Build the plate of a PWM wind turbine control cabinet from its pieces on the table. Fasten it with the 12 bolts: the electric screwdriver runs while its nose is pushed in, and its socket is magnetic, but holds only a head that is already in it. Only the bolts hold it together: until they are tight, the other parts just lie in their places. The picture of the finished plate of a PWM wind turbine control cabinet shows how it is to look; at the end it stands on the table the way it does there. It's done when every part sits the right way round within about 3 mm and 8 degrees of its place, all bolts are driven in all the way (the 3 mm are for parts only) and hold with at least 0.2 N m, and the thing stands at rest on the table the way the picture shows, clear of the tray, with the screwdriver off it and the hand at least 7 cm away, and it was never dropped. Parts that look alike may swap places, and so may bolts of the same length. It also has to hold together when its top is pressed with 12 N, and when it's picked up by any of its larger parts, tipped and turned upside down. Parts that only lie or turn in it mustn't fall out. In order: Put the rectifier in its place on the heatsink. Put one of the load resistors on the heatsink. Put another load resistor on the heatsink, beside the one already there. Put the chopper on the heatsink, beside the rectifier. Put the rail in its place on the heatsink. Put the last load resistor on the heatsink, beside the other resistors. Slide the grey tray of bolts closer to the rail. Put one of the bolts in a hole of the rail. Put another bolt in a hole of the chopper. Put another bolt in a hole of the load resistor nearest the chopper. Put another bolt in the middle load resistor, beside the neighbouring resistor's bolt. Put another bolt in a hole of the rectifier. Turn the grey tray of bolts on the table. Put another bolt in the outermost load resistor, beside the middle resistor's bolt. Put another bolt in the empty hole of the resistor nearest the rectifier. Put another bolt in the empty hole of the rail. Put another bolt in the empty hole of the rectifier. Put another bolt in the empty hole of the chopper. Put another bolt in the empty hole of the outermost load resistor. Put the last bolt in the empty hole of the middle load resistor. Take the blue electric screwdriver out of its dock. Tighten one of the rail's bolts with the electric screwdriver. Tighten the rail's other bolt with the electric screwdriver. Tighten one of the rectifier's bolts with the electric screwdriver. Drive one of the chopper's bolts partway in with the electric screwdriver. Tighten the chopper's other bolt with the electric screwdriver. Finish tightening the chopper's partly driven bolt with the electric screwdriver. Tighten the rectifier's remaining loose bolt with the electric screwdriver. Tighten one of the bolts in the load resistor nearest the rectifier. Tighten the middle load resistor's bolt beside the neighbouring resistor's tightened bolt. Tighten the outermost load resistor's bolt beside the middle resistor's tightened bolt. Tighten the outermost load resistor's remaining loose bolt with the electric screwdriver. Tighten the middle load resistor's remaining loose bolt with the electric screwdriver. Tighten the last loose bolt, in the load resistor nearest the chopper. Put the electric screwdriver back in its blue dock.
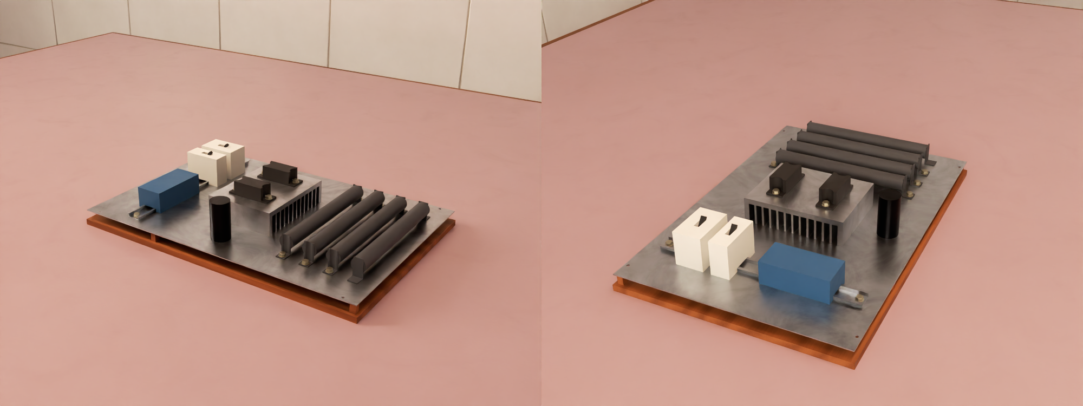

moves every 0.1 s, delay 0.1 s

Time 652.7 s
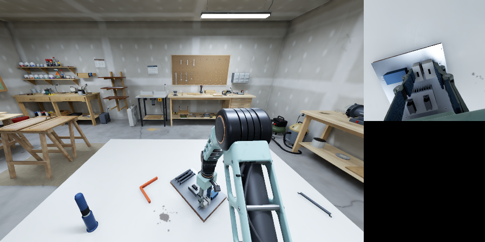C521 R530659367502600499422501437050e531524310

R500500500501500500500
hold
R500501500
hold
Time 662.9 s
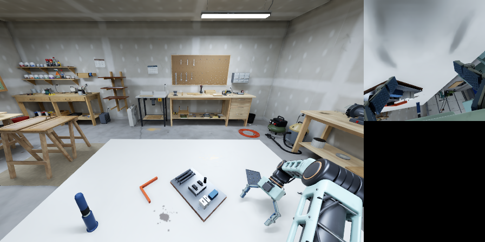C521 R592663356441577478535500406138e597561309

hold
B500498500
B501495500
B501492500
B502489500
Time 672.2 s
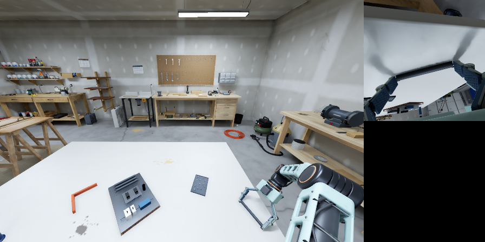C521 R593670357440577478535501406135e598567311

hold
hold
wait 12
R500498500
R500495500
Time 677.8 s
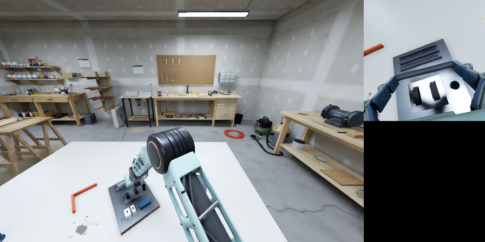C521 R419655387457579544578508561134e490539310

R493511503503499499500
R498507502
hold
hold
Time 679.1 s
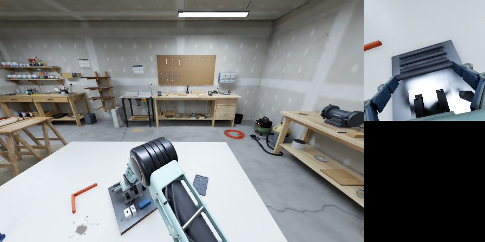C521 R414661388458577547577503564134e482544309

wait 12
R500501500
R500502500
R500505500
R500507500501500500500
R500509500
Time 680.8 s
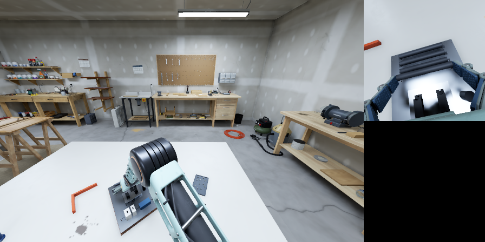C521 R414663388458577547577503564134e481546309

R500509500501500500500
R500507500
R500505499
R500503499
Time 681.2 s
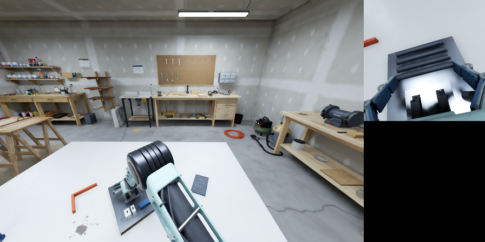C521 R414666388458577548577502564134e479548309

R500501500
hold
hold
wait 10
R501499499501500501500
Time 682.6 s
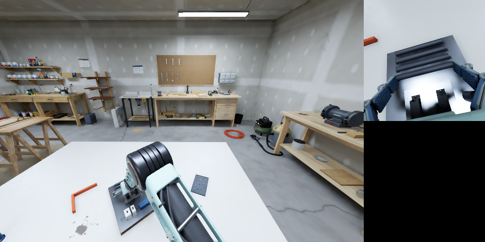C521 R414667388458577548577502564134e479548309

hold
hold
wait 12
R500500500
R500501500
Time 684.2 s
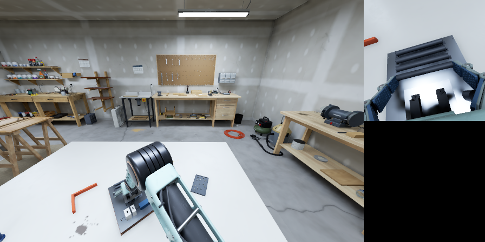C521 R414667388457576549577502564134e479548309

hold
R500501499500500500515
hold
hold
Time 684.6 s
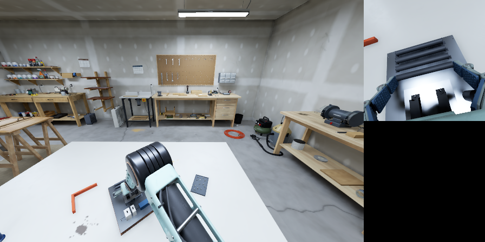C521 R414667388457576549577502564138e479548309

R500500500
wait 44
R500498500
R500496500
R500493500
R500491500
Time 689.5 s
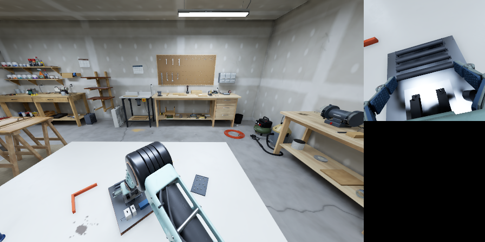C521 R414666388457576549577502564138e479548309

R502487500
R504483501499500500500
R510481502497502500500
R518481503496504500500
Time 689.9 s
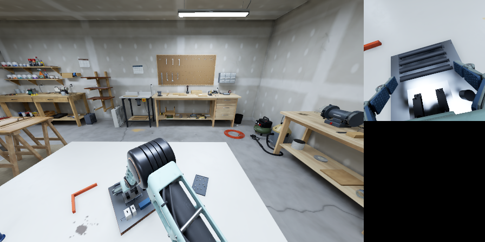C521 R415661388457576549577503564138e482544308

R528483504494505500500
R536485506491507500500
R542490507490508500500
R545493507490509500500
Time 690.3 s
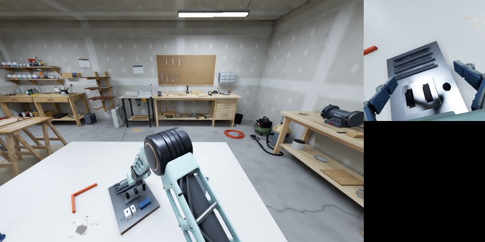C521 R426653390461580545582508557138e493536310

R548496507489510500500
R547498507489510499500
R549499507489510499500
R548499507490510499500
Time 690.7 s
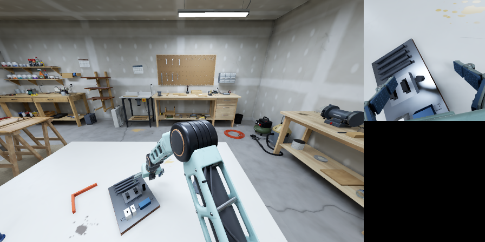C521 R447651394468587537589515542138e507533314

R549500507490511498500e525499507
R547501507490511498500
R549502507491511498500
R549502507491511498500
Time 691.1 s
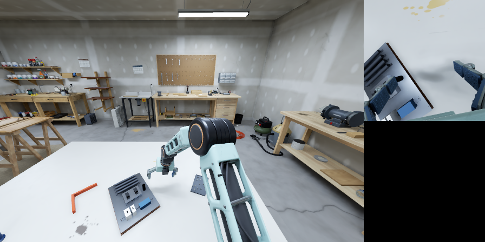C521 R468650397475593528595518524138e518532317

R548503507491511497500
R547503508491511497500
R548503507492512497500
R547503506492512496500
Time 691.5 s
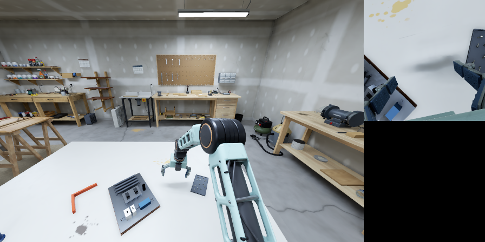C521 R490651400482597519598517505138e525534320

R547504506492511496500
R547504507493511496500
R548506507493512495500
R546507507493511495500
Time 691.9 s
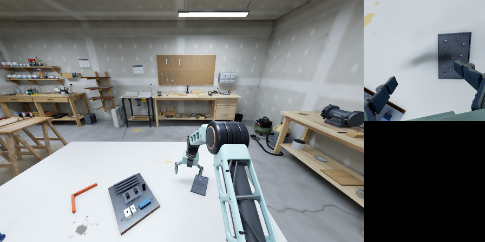C521 R510653403490599510598511486138e529537324

R540509506494509496500
R533509505496508496500
R521508503497506497500
R512506502
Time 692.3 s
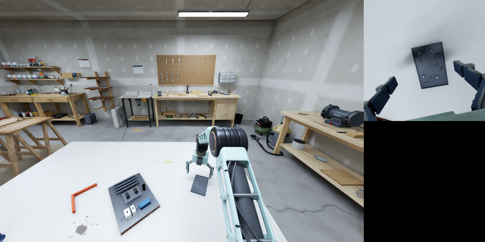C521 R528656406497600502595503470138e533544329

R506504501500501499500
hold
R500500500
hold
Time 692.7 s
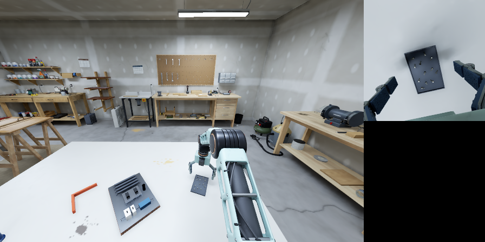C521 R531658407499600500595501468138e533546331

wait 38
R500500500499500500472
R500499500
R500498500
R500496501
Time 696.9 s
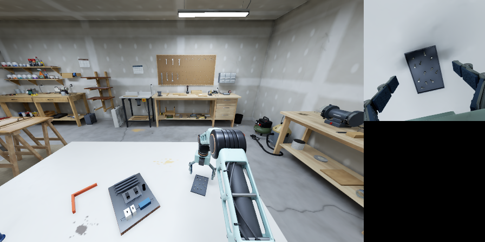C521 R531658407499600500595501468127e533547331

R499496504
R497498509
R496501513500501500500
R495504514
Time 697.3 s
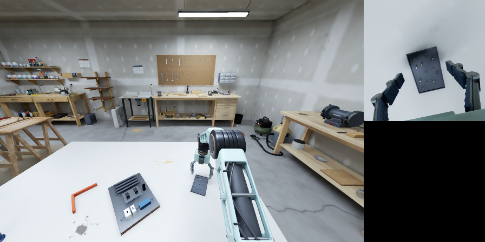C521 R531656409499600500595501468110e533548332

R495505514
R496506511
R498505507
hold
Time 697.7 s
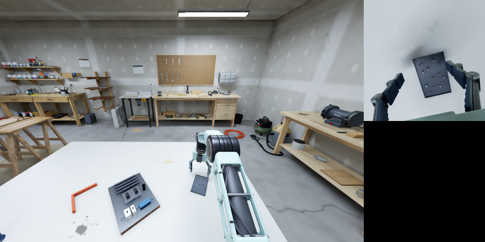C521 R529658415499600500594501467110e532554335

hold
hold
hold
B499500500
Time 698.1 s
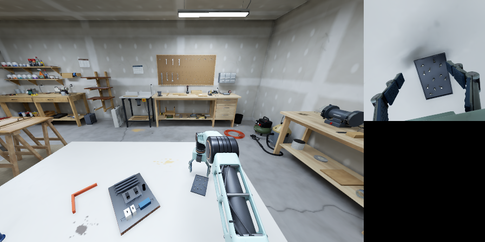C521 R528659415499600500594501467110e532555336

B491500500
B477499500
B467499500
B467499500
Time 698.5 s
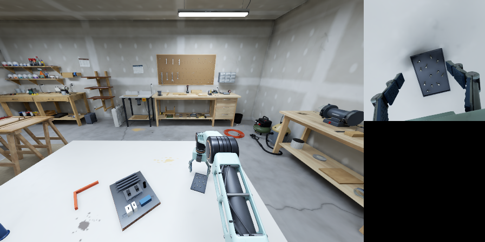C521 R528659415499600500594501467110e532555337

B479499500
hold
hold
hold
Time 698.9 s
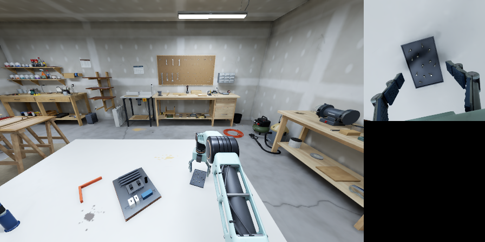C521 R528659415499600500594501467110e532555335

hold
hold
hold
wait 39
R500503500
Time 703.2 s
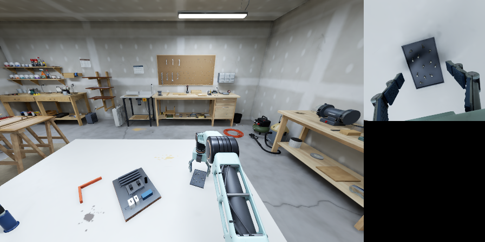C521 R528659415499600500594501467110e532555336

R500506500
R500511500
R501514500501500500500
R501515500
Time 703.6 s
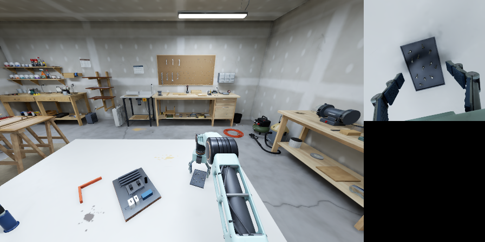C521 R528663415499600500594501467110e532557336

R501515500
R500513500
R500511500
R500507500
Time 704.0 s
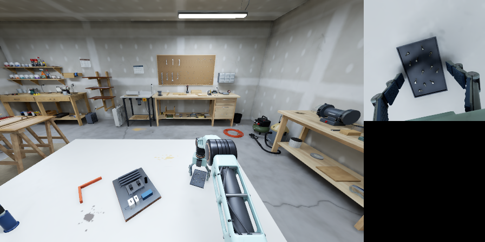C521 R529669415499600501594501467110e532559337

R500504500
hold
hold
R500500500500500500476
hold
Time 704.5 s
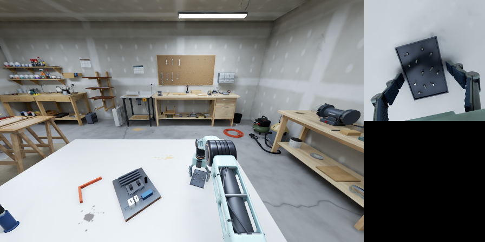C521 R529670415499600501594501467110e532560338

hold
R500501500
hold
hold
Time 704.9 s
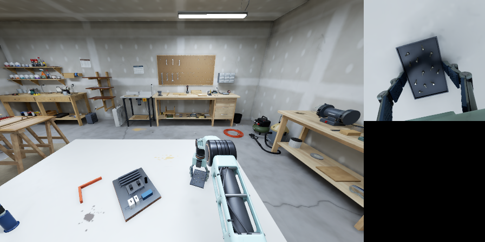C521 R529670416499600501594501467096e532560338

hold
hold
hold
hold
hold
